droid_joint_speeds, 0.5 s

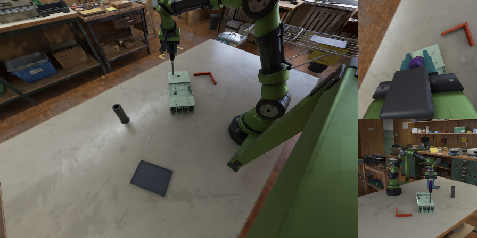R joints -3 30 8 77 -54 73 52, 548 -15 224, 32 -39 -86, -77 -64 0, 31. Camera 31 449 536, 41 -41 -81, -71 -71 0

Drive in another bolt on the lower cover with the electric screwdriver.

[0.00, 0.00, 0.00, 0.01, 0.00, -0.02, 0.01, 1.00]
